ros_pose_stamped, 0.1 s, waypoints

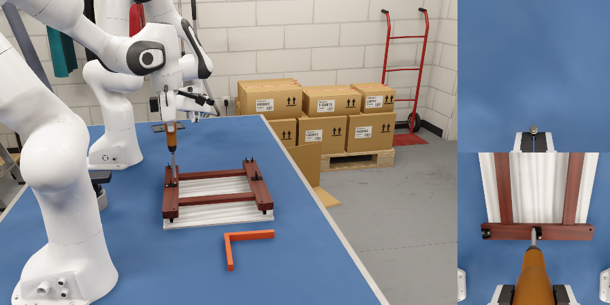R 268 -4 252, 1 0 -100, 0 -100 0, 35. L 350 590 75, 0 -41 -91, -65 -69 31, 2. Camera 319 -1138 618, 9 92 -38, 99 -11 -3
right_pose: {position: {x: 0.2685, y: -0.0042, z: 0.2524}, orientation: {x: -1.000, y: -0.002, z: -0.007, w: 0.002}}
right_gripper: {position: 0.0352}
left_pose: {position: {x: 0.3505, y: 0.5895, z: 0.0751}, orientation: {x: 0.917, y: -0.339, z: 0.071, w: 0.197}}
left_gripper: {position: 0.0017}

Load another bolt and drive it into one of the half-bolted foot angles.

right_pose: {position: {x: 0.2685, y: -0.0041, z: 0.2532}, orientation: {x: -1.000, y: 0.000, z: -0.013, w: -0.002}}
right_gripper: {position: 0.0000}
left_pose: {position: {x: 0.4187, y: 0.5028, z: 0.0956}, orientation: {x: 0.846, y: -0.423, z: 0.146, w: 0.290}}
left_gripper: {position: 0.0000}
